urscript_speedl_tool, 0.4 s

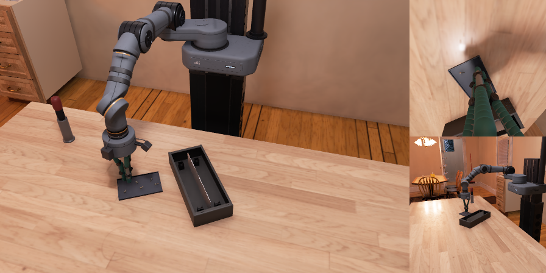R -272 860 808, -1 100 -1, -53 0 85, 5. Base. Camera 886, 0 64 77, 100 1 0

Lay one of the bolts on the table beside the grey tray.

speedl(in_tool([0.007, 0.020, -0.030, -0.01, -0.02, -1.44]), a=5)
rq_move(255)
set_base([0.000, 0.000, 0.000])
